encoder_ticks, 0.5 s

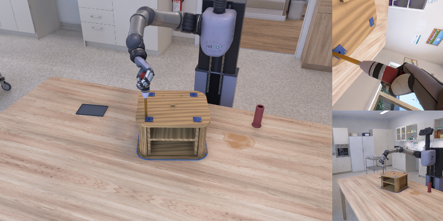R joints 114 38 58 63 -32 -27 -100, 723 -160 347, 78 -9 -62, 16 98 6, 0, tips 11 41 101, 17 40 102, 2 39 103, -10 40 102. Torso joints 780. Base. Camera 1632 247 912, -79 -26 -56, -32 95 1
3346,2476,2713,2764,1681,1740,905,0,11,41,101,17,40,102,2,39,103,-10,40,102,780,0,0,2048

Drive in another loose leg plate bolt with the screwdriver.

3339,2476,2715,2762,1680,1742,898,0,21,64,87,16,18,86,5,33,99,-10,40,102,780,0,0,2048
